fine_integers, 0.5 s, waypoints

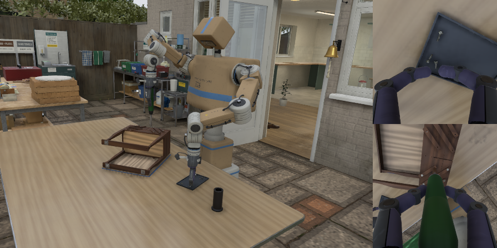R 379 -128 320, -1 -1 -100, -71 -71 2, 22, tips 0 -19 145, 0 20 146. L 393 304 21, 1 0 -100, -69 -72 0, 10, tips 0 13 130, 0 -13 130. Base. Camera 1124 1257 654, -56 -78 -28, -82 57 4
37889,-12797,32045,28893,-11929,-27,2249,0,-1876,14524,0,2033,14636,39262,30391,2129,-29154,11644,-96,991,0,1348,13043,0,-1303,13010,0,0,0

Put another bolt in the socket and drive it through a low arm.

37862,-12794,31450,28887,-11938,-26,743,0,864,13151,0,-2052,12239,39247,30388,2137,-29157,11646,-94,980,0,1359,12949,0,-1234,13011,2,-36,-12
